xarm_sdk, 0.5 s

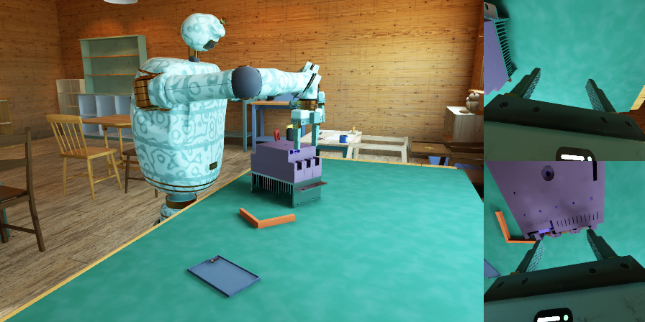R 500 41 214, 0 0 -100, 44 90 0, 80. L 453 383 254, 17 -8 -98, 42 91 0, 85. Base. Camera 800 -1144 445, -41 88 -23, 91 41 -1
right.set_servo_cartesian([500.4, 41.3, 214.0, 180.0, -0.3, 154.1])
right.set_gripper_position(619)
left.set_servo_cartesian([453.3, 383.0, 253.8, -179.9, 10.9, 155.4])
left.set_gripper_position(658)
base.move(0.0, 0.0, 0.0)

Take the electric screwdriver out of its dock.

right.set_servo_cartesian([500.5, 41.2, 219.8, 180.1, -0.3, 154.1])
left.set_servo_cartesian([453.4, 383.0, 253.7, -179.9, 10.9, 155.4])
base.move(0.1, 0.0, 0.0)
